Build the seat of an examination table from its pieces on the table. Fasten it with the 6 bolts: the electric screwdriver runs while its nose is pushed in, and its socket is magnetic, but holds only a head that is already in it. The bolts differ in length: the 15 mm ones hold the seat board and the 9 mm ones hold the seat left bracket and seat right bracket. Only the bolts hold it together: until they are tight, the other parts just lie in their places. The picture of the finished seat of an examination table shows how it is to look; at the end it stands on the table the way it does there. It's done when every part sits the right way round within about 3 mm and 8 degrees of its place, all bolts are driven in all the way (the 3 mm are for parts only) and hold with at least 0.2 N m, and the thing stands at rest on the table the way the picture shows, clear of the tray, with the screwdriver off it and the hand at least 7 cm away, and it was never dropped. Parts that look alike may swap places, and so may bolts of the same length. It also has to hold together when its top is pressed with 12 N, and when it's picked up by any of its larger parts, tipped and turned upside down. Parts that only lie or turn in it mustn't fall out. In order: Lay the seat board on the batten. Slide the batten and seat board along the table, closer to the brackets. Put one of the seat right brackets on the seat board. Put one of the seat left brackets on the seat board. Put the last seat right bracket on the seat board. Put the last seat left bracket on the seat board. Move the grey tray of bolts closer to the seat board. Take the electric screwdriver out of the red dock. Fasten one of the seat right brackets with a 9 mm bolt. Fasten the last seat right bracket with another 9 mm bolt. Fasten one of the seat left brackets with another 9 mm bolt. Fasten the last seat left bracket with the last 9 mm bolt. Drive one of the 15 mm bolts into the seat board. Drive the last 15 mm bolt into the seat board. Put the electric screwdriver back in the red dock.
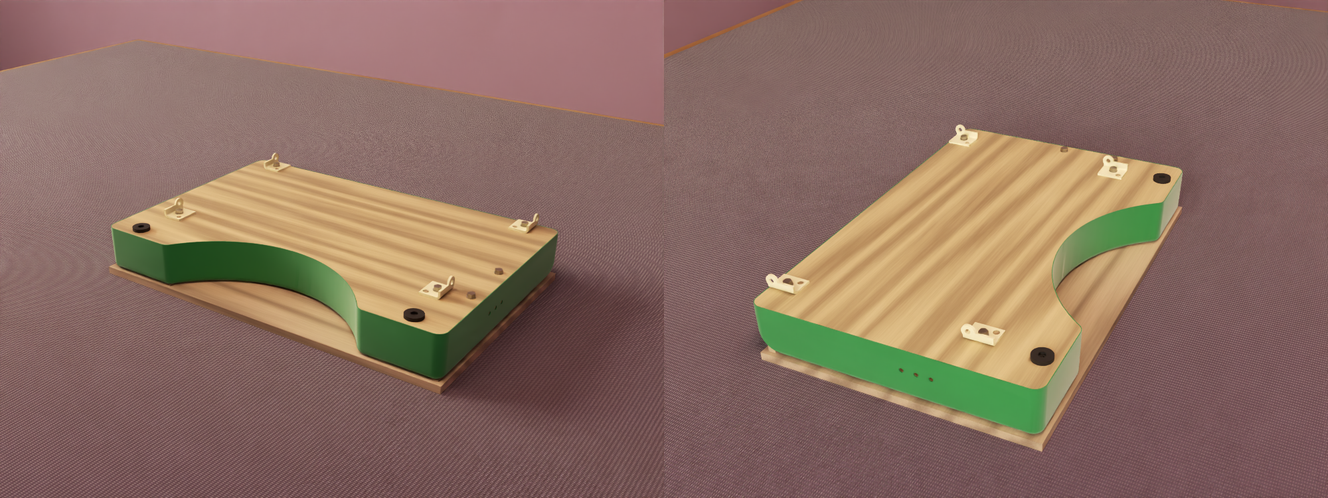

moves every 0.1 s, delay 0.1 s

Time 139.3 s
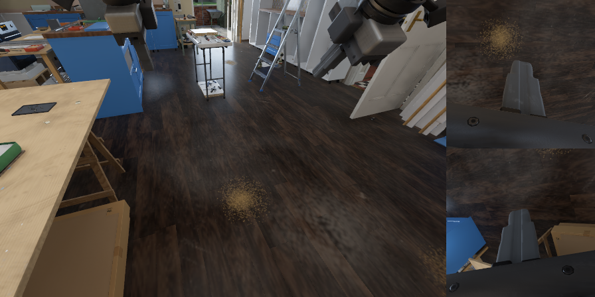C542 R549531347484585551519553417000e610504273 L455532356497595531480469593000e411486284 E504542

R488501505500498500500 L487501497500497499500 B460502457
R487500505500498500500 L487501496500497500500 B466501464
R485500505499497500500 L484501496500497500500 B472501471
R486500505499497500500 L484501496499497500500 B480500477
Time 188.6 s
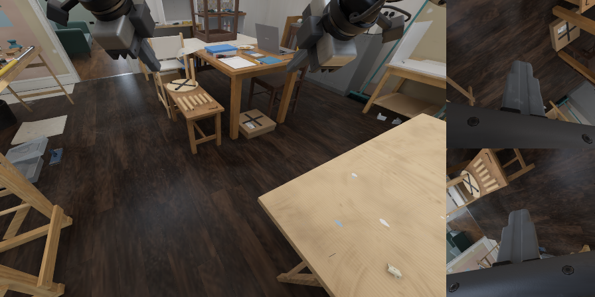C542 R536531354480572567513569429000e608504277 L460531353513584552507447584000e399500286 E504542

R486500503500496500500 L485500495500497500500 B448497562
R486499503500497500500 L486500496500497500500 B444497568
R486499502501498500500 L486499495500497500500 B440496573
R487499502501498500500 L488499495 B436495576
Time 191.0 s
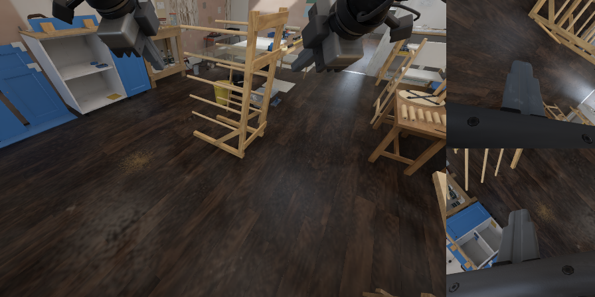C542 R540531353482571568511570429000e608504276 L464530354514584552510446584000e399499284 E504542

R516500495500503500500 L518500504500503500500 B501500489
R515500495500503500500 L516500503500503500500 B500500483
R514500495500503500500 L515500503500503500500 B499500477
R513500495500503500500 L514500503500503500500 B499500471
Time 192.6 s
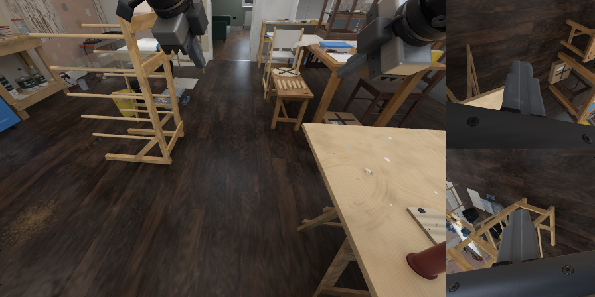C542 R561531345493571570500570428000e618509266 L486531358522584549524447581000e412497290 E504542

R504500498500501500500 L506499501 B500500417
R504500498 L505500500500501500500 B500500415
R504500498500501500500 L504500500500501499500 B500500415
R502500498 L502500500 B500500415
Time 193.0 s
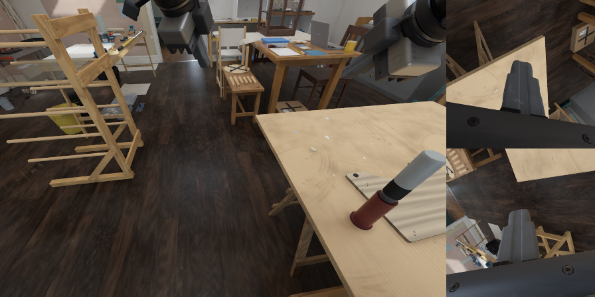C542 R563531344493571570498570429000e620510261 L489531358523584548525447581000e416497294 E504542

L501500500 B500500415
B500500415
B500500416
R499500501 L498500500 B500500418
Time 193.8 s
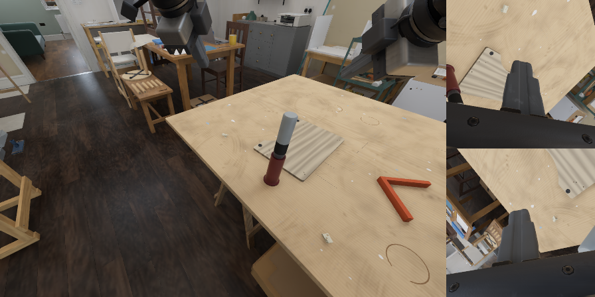C542 R562531344494571570498570429000e619509265 L487531358523584549524446581000e413497291 E504542

R494500503500498500500 L493500499 B500500434
R492500504 L492500499500498500500 B500500438
R492500504500498500500 L491500499500498500500e495497495 B500500442
R492500504 L491500499500498500500 B500500447
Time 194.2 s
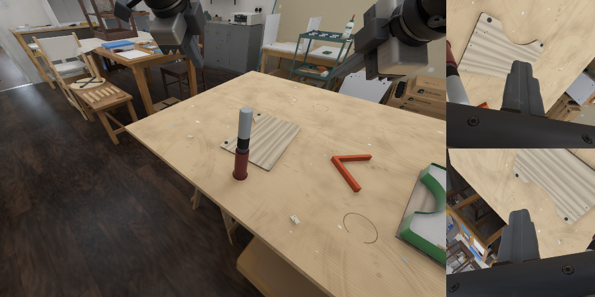C542 R559531346492571570500570429000e618509266 L484531358522584549522447581000e411498291 E504542

R491499504500498500500 L490499499500498500500 B500500453
R489499505500497500500 L488500499500498500500 B500500458
R489500505e494494507 L487500499500497500500 B500500464
R488501505500498499500 L488500498500497500500 B500500470
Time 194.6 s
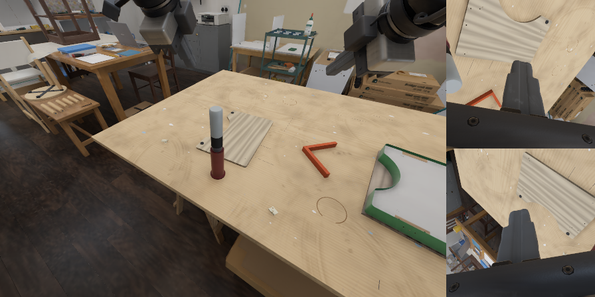C542 R555530348489571569503570429000e616508268 L480530357520584550520447582000e409497289 E504542

R488500505500497499500 L487500498500497500500 B500500476
R487500505500497500500 L486500498500497500500 B500500483
R487500505500497500500 L486500498500497500500 B500500489
R487500505500497500500 L486500497500497500500
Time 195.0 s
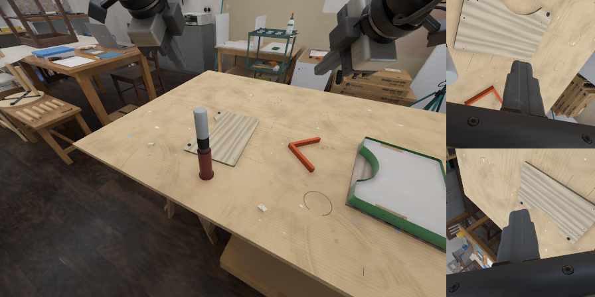C542 R550531350487571569506570429000e614506270 L474531356518584551516446583000e406498288 E504542

R488500505500497500500 L487500497
R490500504500498500500 L489500498500498500500
R494500502500499500500 L493500499
R497500501
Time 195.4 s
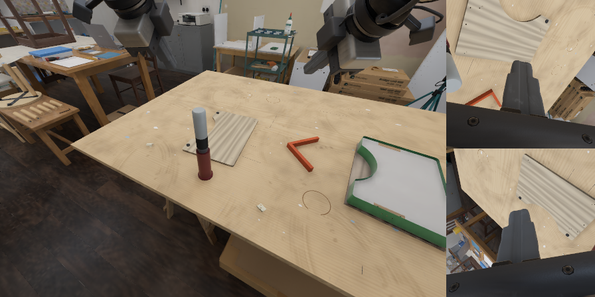C542 R545531351485572568509570429000e611506272 L469531355516584552513446583000e403498286 E504542

hold
L500500500
R500500500
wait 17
B503500500
B509500500
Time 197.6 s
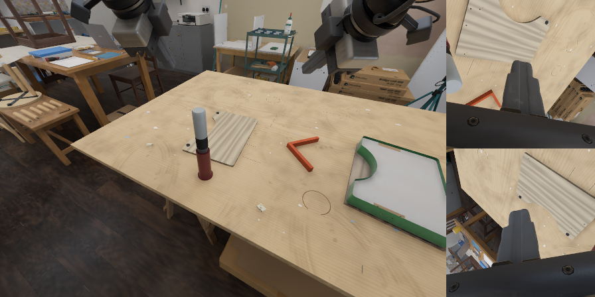C542 R545531352484571568509570429000e611505273 L469531355516584552513446583000e402499286 E504542

B514500500
B510500500
hold
hold
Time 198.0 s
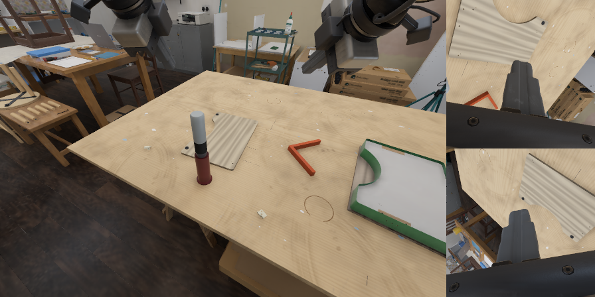C542 R545531351484572568509570429000e611505272 L469531355516584551513447584000e402498285 E504542

hold
hold
hold
hold
hold
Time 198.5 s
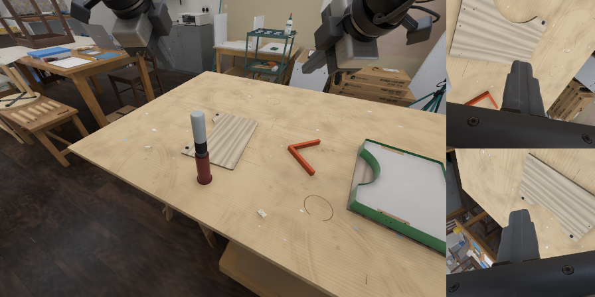C542 R545531352484571568509570429000e611505273 L469531355516584552513446583000e402499286 E504542

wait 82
R502500499 L502500500 B500500493
R509500497500502500500 L510500502500502500500 B500500477
R521500493500505500500 L522500504500505500500 B500500462
R526500490500506500500 L527500505500506500500 B500500456
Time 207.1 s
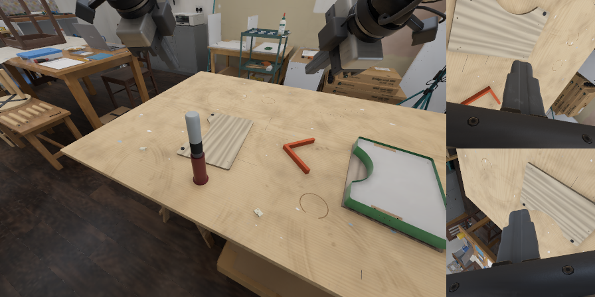C542 R547531351486572568507570429000e611506274 L472531356518584551515446583000e402498285 E504542

R517500492 L519499503 B500500464
R499499500500500500500 L500500500500500500500 B500500481
R482500507500496500500 L481500497500496500500
R475500510500495500500 L473500496500495500500
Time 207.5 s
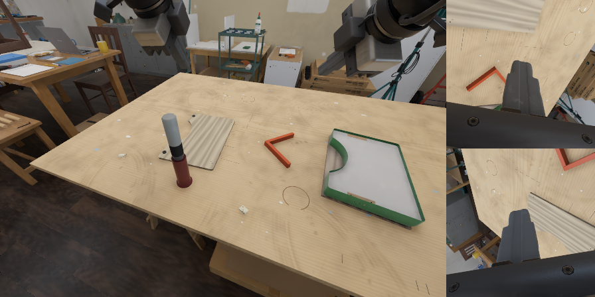C542 R551531349488571569505570429000e615507269 L476531357519584550518447583000e407498290 E504542

R481500507500496500500 L480500496500496500500
R491500503 L490500498
hold
hold
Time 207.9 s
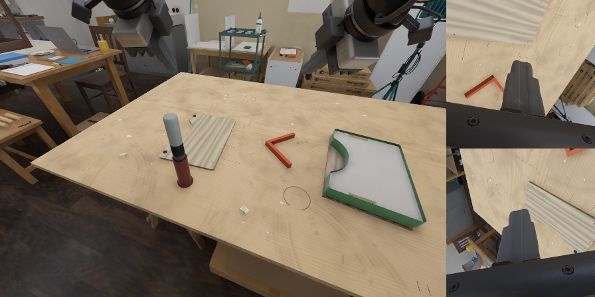C542 R545531351485571568508570429000e611506273 L469531355516584551514447583000e402499286 E504542

hold
R499500500 L500500500
hold
R500500500
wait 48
R499501501 L500501501
R496507503499501500500 L499507505
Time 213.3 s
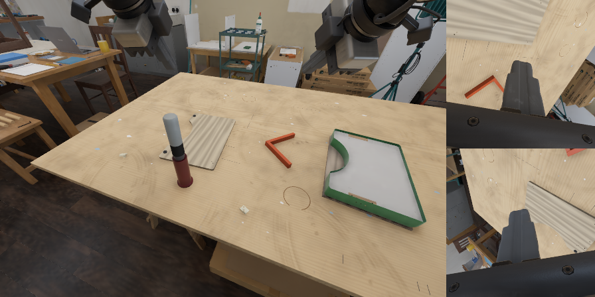C542 R545531351485571568508570429000e611506273 L469531355516584551514447584000e402499286 E504542

R491515507498503500500 L497515510500501500500
R485524513497505500500 L496524517500502500500
R480531517496507500500 L494531522500502501500
R477536519495508500500 L494536526500502501500
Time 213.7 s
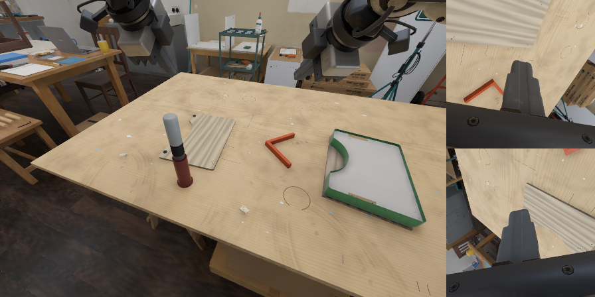C542 R541537354487573567505568427000e607507278 L468537360517584551515447583000e402502288 E504542

R475537520495508501500 L494539528501502501500
R474538520495509500500e466507528 L494541528501503500500
R473539519495509500500 L494541528500503500500
R473539519496509500500 L494541528500502501500
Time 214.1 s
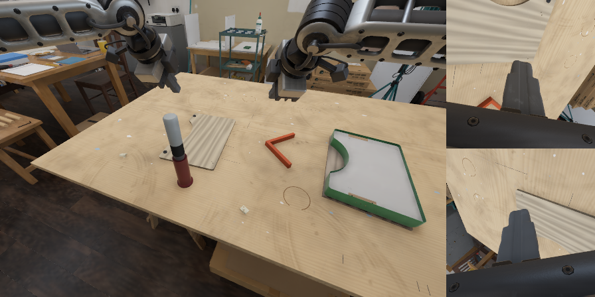C542 R530553363495578562496562422000e594510290 L465554371518585550519447583000e404510293 E504542

R474540520496509500500 L495541527501502501500
R474540520496509500500 L494540527501503501500
R474539519496509499500 L494540527
R476538518497508499500 L494539526500502500500
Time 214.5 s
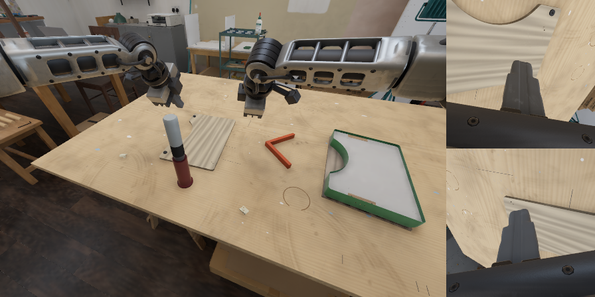C542 R519571371504582557485556419000e576518300 L462572383519585550523447582000e408520298 E504542

R478538516498507499500 L495537523501502500500
R484536512498506500500 L496534516
R490532507 L498531509500501500500
R496526503500501500500 L499524503
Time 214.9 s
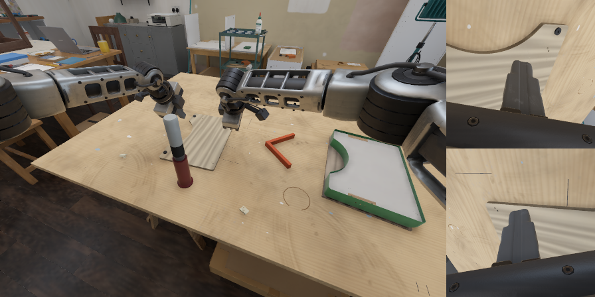C542 R509587377511585552476553419000e558528303 L460588392520585549525447581000e415530303 E504542

R498520501e493508500 L500517500
R499511501 L499508500
hold
R501500500 L500500500
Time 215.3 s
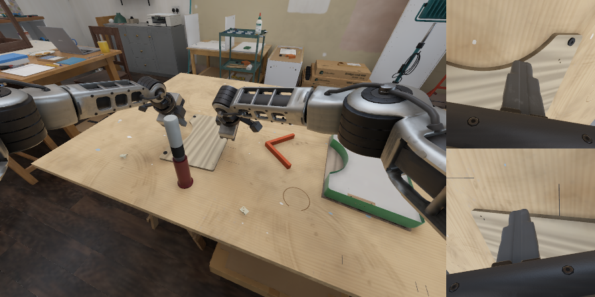C542 R508596378512585552476553419000e554533304 L459596393520585549525447581000e417534303 E504542

hold
hold
hold
hold
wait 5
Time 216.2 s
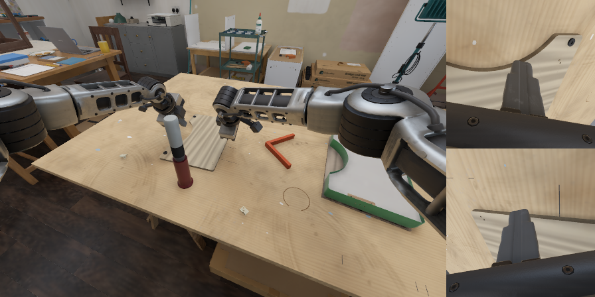C542 R508596378512585552476553419000e554533304 L459596393520585549525447581000e417534303 E504542

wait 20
L500501500
R499506501 L501506499501499500500
R498513502500499500500 L502513498
R497517502 L502517497500499501500
R496516501500499500500 L503516498500498501500
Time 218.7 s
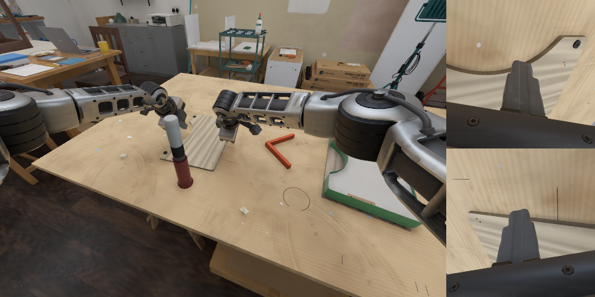C542 R507600379511585552476553419000e553535303 L460600393519584550524447581000e417536303 E504542

R496514501 L503514498
R497512501 L503513498
R495508502 L505508499
R493503502 L507504499
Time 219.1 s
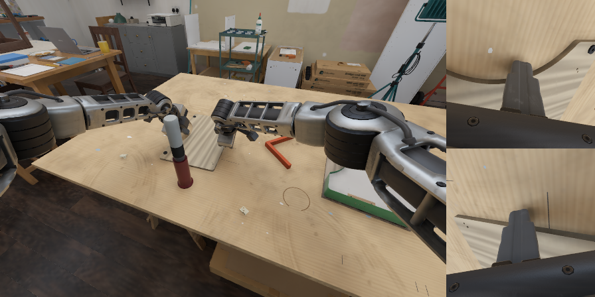C542 R506606379511585552477553418000e550539303 L461606392518585550524447581000e418538304 E504542

R493501502 L508501498
R493500502 L508501497
R492500501 L508501497
hold
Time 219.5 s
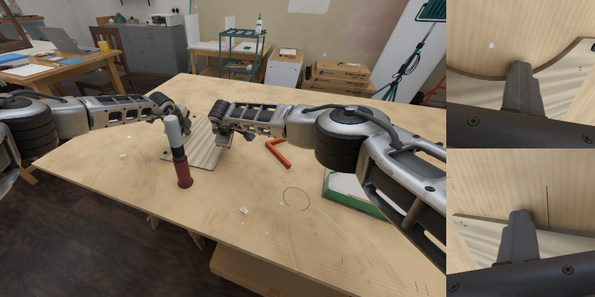C542 R504606380513585552477553419000e546540302 L462606392516585551523447581000e419538304 E504542

hold
hold
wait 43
R491500500 L509501497
R489500501 L512501496
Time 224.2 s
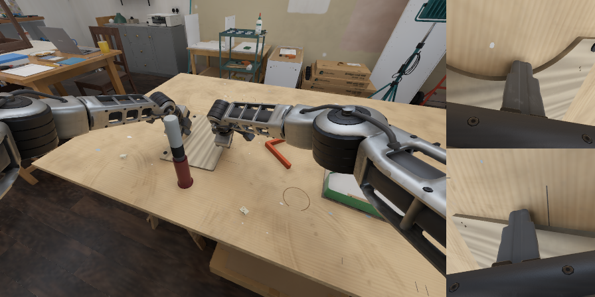C542 R504606380513585552476553419000e546541302 L462606392516585551523447581000e419538304 E504542

R487498502 L514499496
R489492501 L517493496
R493483501501496503500 L521484495499501497500
R497473501501495503500 L525474494
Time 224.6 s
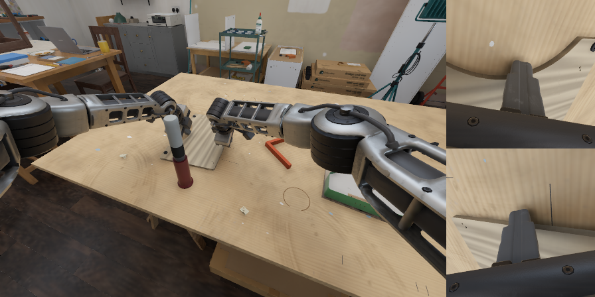C542 R505605381514585551477553419000e545540302 L463605391514585551522447582000e420537304 E504542

R500468500500495503500 L526468494500500497500
R500465499500494503500 L527464496500499497500
R501464499501494503500 L528463495500499496500
R501464499501494504500 L527462495500499496500
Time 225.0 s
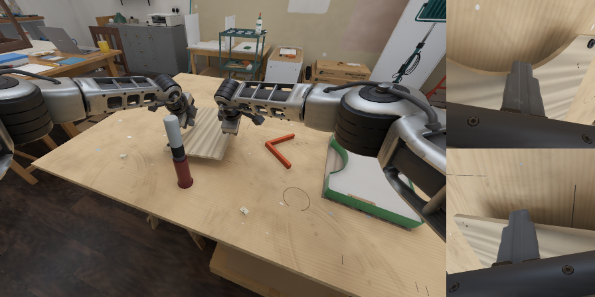C542 R510591382513585552480553418000e553533303 L468592391512585551520447583000e420531305 E504542

R498464499500493504500 L525462494500498496500
R495462501500490503500 L521461492500496496500
R491463501500488503500 L517460490500495497500e504476498
R489465500501488504500 L515461490500494497500
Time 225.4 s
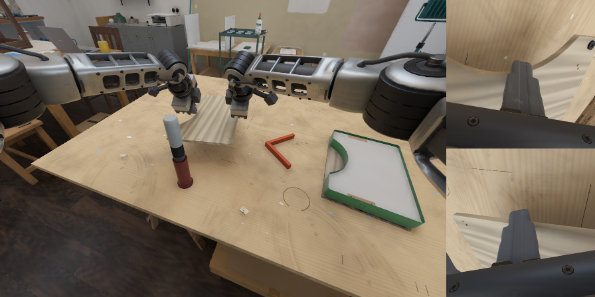C542 R513576382506585552487553416000e560525303 L473577389510585552513447584000e422523305 E504542

R501469502500491501500 L501469492500491499500
R501477503500493501500 L500477494500493499500
R501485503500495501500 L499484496500495499500
R501493501
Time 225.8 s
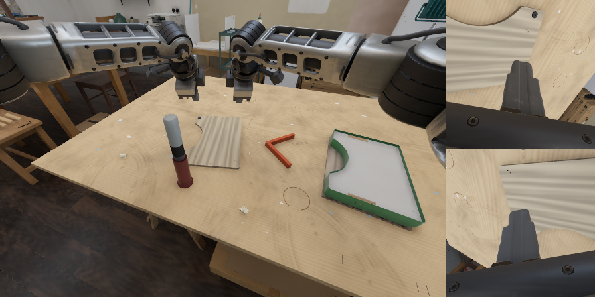C542 R512564383498585553497553415000e563519302 L476564385505584554503446584000e423514304 E504542

hold
hold
hold
R500499501
hold
